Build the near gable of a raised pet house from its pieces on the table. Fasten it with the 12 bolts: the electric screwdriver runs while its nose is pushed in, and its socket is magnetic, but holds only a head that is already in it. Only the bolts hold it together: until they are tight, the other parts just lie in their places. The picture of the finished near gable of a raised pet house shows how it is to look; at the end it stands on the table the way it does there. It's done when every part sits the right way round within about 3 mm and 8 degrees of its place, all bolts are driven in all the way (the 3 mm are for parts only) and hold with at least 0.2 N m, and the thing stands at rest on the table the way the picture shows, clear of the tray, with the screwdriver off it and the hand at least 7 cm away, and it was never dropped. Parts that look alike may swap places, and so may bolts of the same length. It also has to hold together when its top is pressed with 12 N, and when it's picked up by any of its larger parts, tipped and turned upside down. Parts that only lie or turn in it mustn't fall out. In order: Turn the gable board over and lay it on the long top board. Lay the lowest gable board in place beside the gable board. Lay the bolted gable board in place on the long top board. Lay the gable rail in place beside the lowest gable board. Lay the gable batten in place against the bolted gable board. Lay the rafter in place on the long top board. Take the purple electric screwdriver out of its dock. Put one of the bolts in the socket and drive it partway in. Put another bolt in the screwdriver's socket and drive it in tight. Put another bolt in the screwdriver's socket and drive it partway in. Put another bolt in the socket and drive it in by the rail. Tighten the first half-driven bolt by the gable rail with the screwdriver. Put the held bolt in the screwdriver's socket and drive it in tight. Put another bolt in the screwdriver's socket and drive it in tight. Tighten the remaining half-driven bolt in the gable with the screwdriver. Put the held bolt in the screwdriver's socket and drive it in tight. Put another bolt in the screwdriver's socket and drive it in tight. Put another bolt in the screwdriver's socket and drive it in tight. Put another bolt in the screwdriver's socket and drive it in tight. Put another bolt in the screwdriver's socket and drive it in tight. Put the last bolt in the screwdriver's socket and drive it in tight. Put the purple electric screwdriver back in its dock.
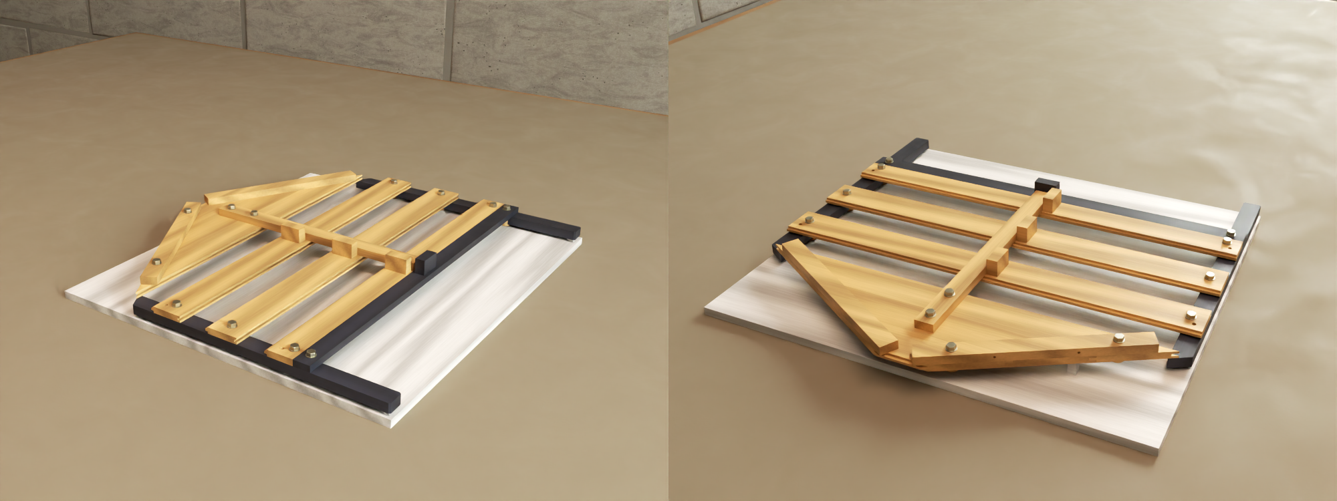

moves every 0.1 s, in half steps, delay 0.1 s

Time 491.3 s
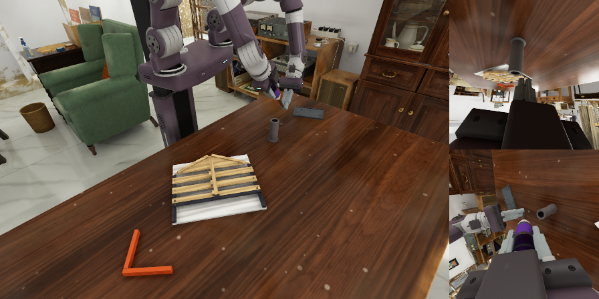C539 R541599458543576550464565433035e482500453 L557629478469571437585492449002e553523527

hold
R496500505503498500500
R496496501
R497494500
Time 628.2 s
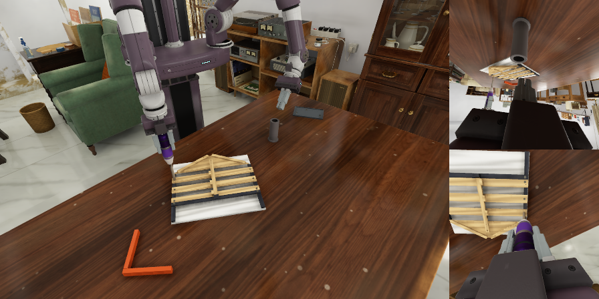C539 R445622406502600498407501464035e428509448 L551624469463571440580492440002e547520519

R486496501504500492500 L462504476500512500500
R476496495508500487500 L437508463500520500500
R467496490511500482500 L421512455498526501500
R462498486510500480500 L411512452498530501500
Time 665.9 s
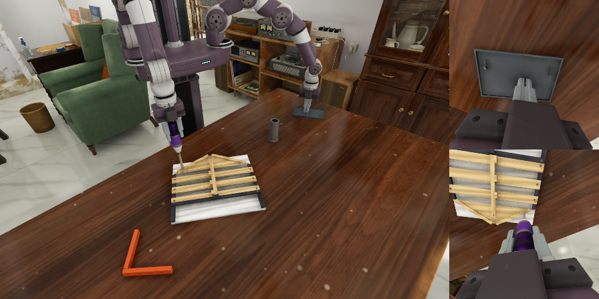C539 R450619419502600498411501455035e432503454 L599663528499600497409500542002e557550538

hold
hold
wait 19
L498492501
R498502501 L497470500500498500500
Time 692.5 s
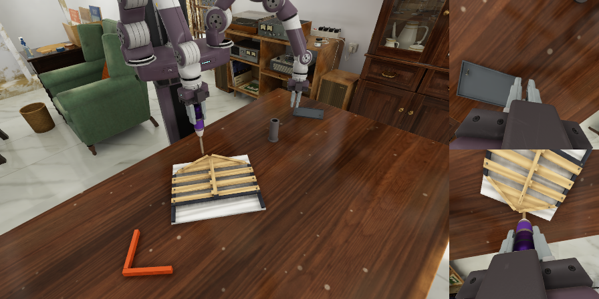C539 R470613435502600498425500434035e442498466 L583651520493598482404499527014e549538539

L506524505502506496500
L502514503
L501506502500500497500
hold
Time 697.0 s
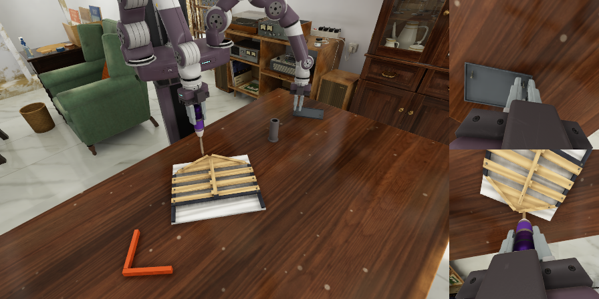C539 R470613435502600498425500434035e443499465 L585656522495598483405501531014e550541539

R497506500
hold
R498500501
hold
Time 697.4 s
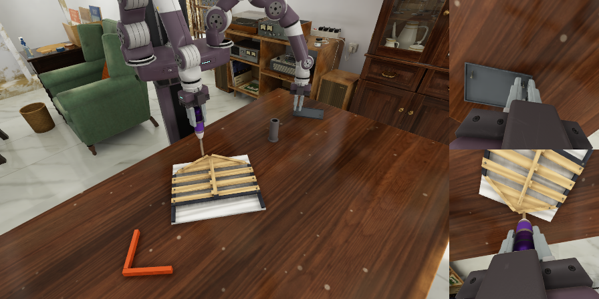C539 R470615434502600498425500434035e443499465 L585656522495598483405501531014e550541539

hold
R498498501
R498500501
hold
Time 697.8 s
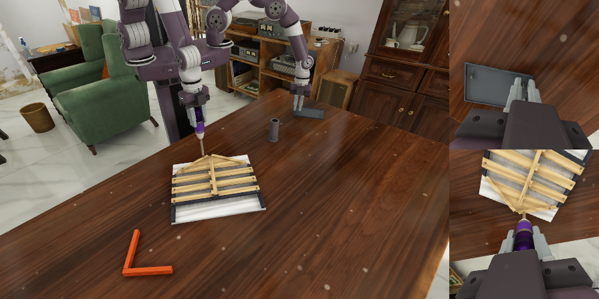C539 R470616435502600498425500434035e443500465 L585656522495598483405501531014e550541539

R496498501
R496498501
hold
R498498501
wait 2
R497498500
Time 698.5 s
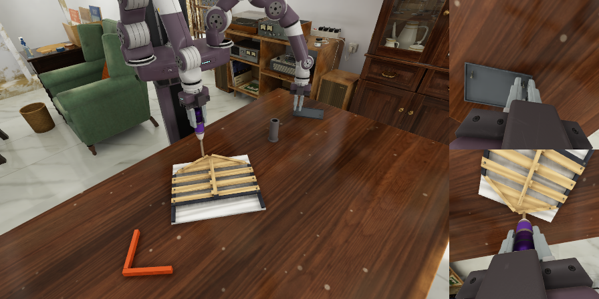C539 R470616435502600498425500434035e444500464 L585656522495598483405501531014e550541539

R497500500
R498502501
hold
R498500501
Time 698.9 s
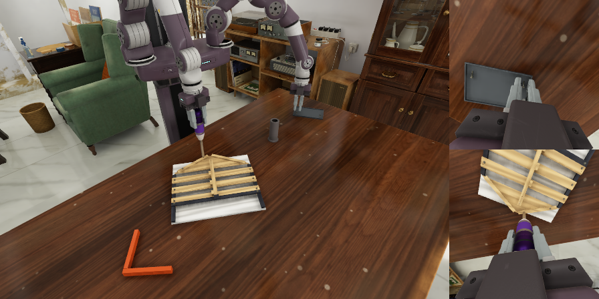C539 R470617434502600498425500434035e444501464 L585656522495598483405501531014e550541539

hold
R496498501
R496498501
hold
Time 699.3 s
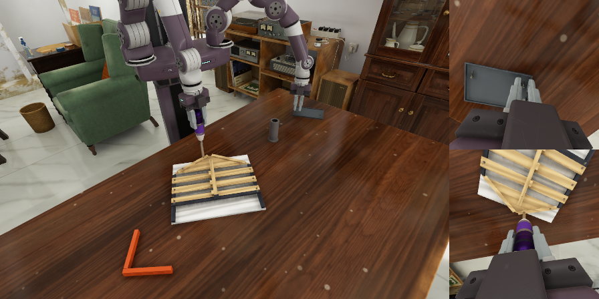C539 R470618434502600498425500434035e444501464 L585656522495598483405501531014e550541539

R498498501
R498498501
R498500501
hold
R498496501
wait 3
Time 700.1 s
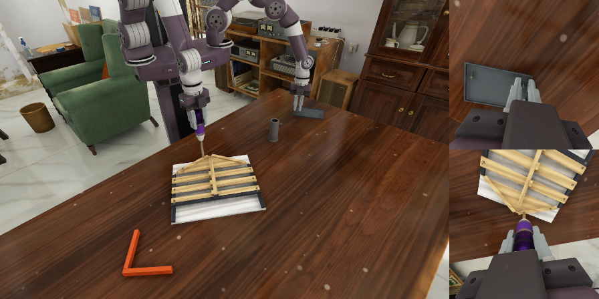C539 R470618435502600498425500434035e444501464 L585656522495598483405501531014e550541539

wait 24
L498498501500500500495
R498500501 L497510500
R498504501 L498526497502498499500
R498506501 L498528497502498499504
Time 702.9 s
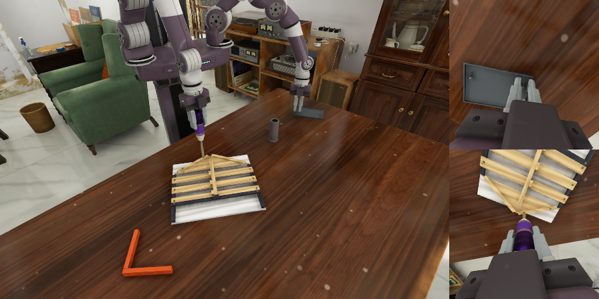C539 R470618435502600498425500434035e444502464 L585659521495598483405501531014e551544538

R498508501 L497520500
R498508501 L498510501
hold
hold
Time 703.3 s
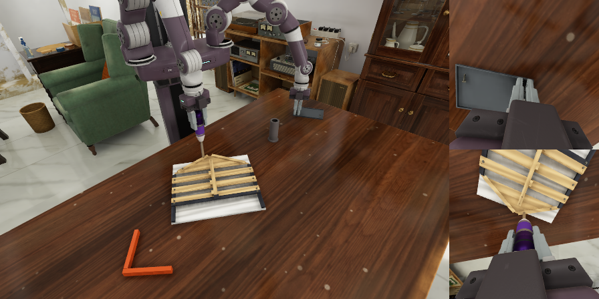C539 R470619435501600498425499434035e445502463 L585662521495599484405501531008e551547538

hold
hold
L497496500500500500503
L497496500500500500503
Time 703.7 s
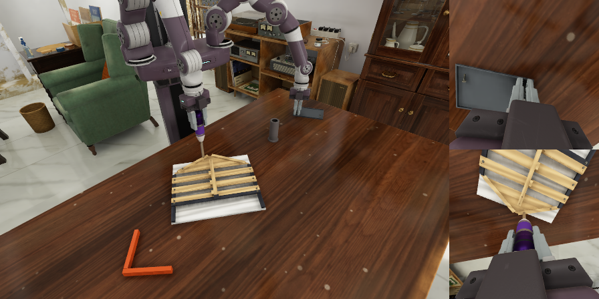C539 R471619435501600498425499434035e445502463 L585662521496599484405501531011e551547538

L496498501500500500496
hold
hold
R497504502
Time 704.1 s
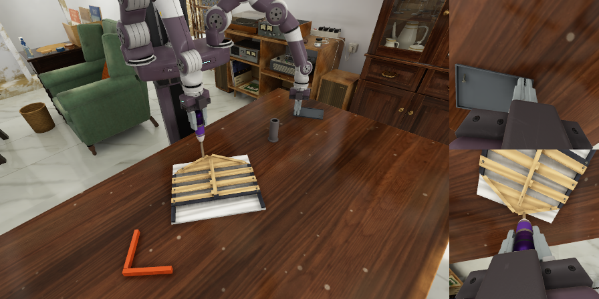C539 R470619435502600498425500434035e445502463 L585662521496599484405501531003e551547538

hold
L500498503
L501496504
R496504501 L500496507
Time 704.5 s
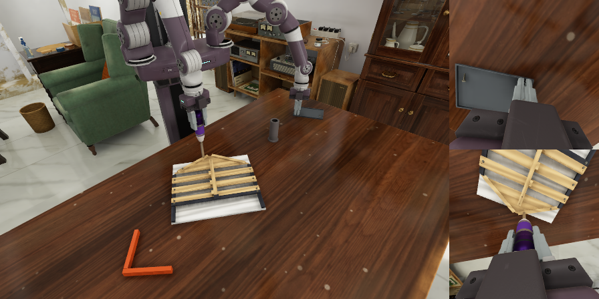C539 R470619435502600498425500434035e445502463 L585662522496599484405501530003e551547538

R497504500 L500498507
L499500506
L501498504
R500504503 L501498504506500498500
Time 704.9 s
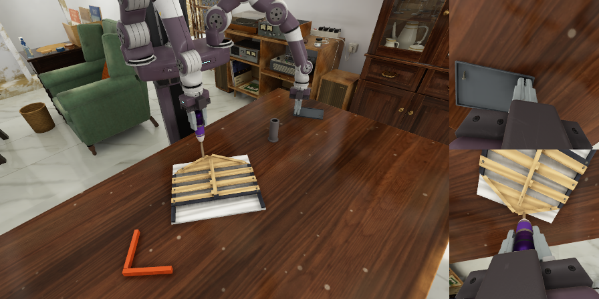C539 R470619434502600498425500434035e445502463 L585662523496599484405501531003e552547539

L500500503514500495500
R497504502 L498500501518500494500
L498500501518500494500
R497502502 L498500501512500496500
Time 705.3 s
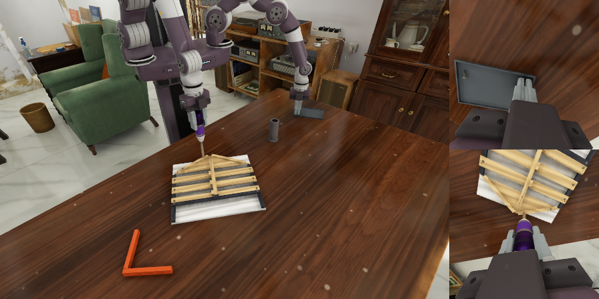C539 R470619435502600498425500434035e445502463 L586663523499600495405501531003e552546535

R497502502 L498502501
hold
hold
hold
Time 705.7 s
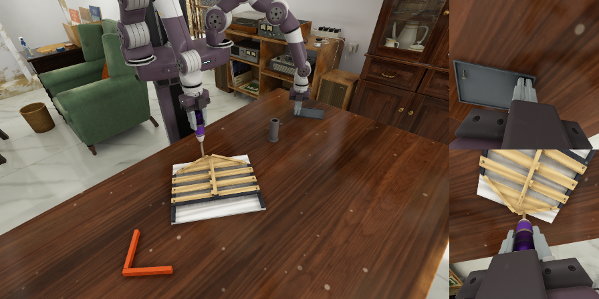C539 R470619435502600498425500434035e445502463 L586663523500600497405501531003e552546534

L498502501500500500495
hold
R498502501
R498498501
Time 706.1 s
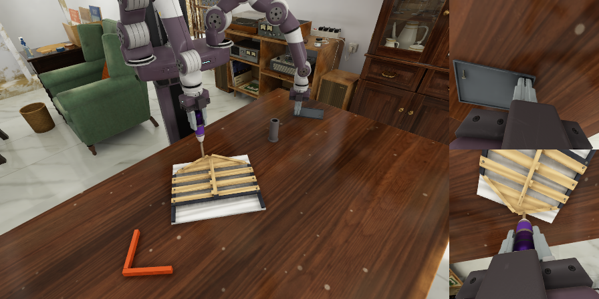C539 R470619435502600498425500434035e445502463 L586663523500600497405501531002e552546534

R498496501
R498496501
hold
hold
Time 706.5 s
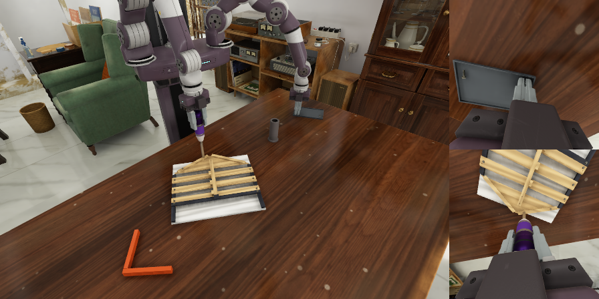C539 R470618435502600498425500434035e444502464 L586663523500600497405501531002e552546534

hold
hold
hold
hold
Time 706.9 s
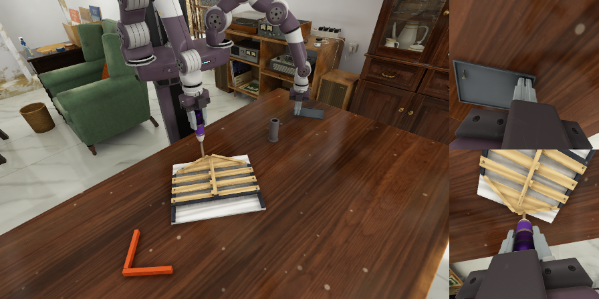C539 R470618435502600498425500434035e444502464 L586663523500600497405501531002e552546534

hold
hold
hold
hold
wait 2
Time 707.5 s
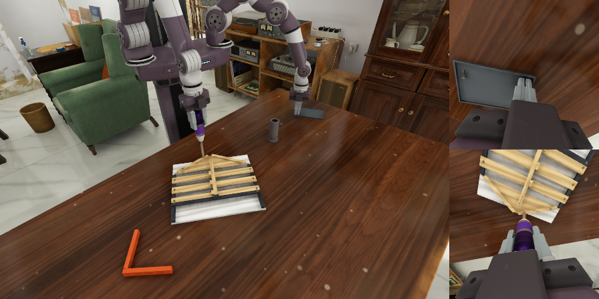C539 R470618435502600498425500434035e444502464 L586663523500600497405501531002e552546534

hold
hold
hold
hold
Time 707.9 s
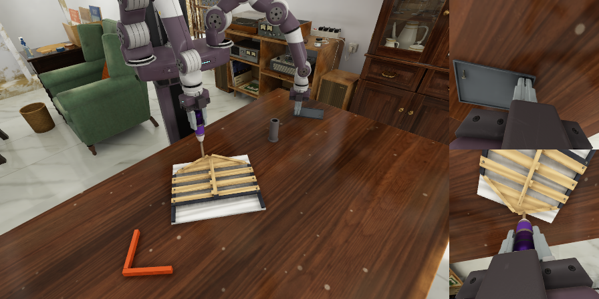C539 R470618435502600498425500434035e444502464 L586663523500600497405501531002e552546534

hold
hold
hold
hold
R498498501 L497492500500498500500
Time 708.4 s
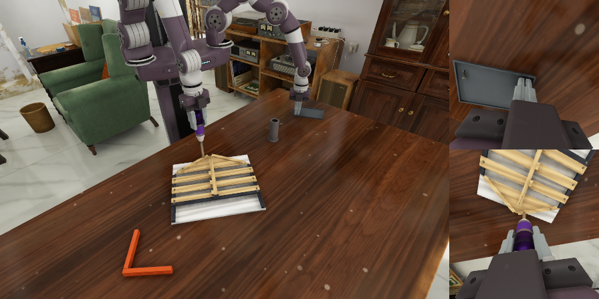C539 R470618435502600498425500434035e444502464 L586663523500600497405501531002e552546534

R498502501 L496466498
R498504501 L496442491497488500500
R497508502 L489436476491468502500
L484446462485450504500
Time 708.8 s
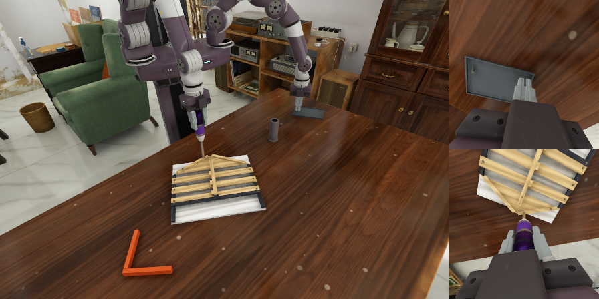C539 R470619435502600498425500434035e445502463 L585654521501600494402502519002e549537534

R498506501 L485460456484442505500
L485472454482440509500
L481478452482440513500
L478478451484438515500
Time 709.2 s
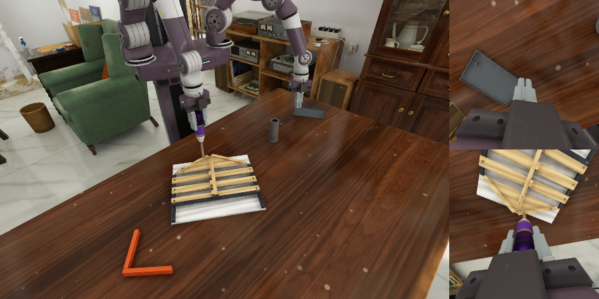C539 R471619435501600498425499434035e445502463 L582647511500599483403496476002e546531532

R496506501 L476476453482440516500
L476478453482440519500
R497504502 L476478453484442522500
L476478455485444524500
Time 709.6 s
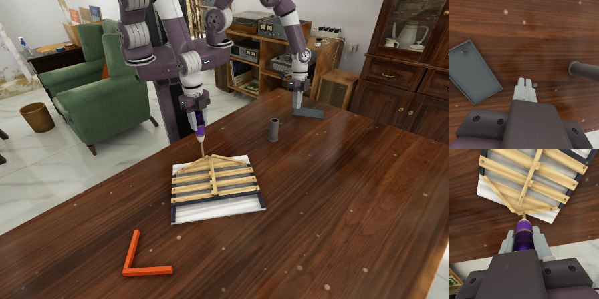C539 R470619435502600498425500434035e445502463 L577643501497596472424479438002e544528531

L475476457485444526500
R497506502 L472476456486444531500
L473476458487446532500
L471476459488448534500
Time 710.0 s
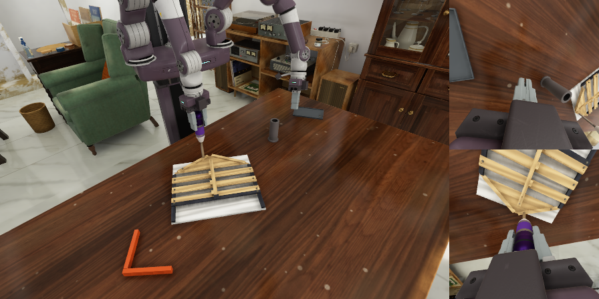C539 R470619435502600498425500434035e445502463 L572638492492592461461461417002e543526529

L471474459491448537500
L468474461492448539500
L464476462495450539500
L464474462497452542500
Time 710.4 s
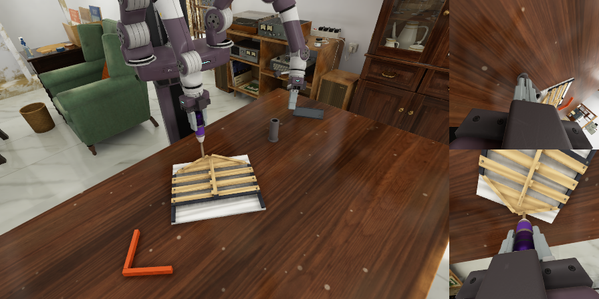C539 R470619435502600498425500434035e445503463 L565633484484586452507452413002e543524527

R497506502 L462474463497454545500
L463476465498456547500
L465476464501458547500
R497506502 L462476463504460548500
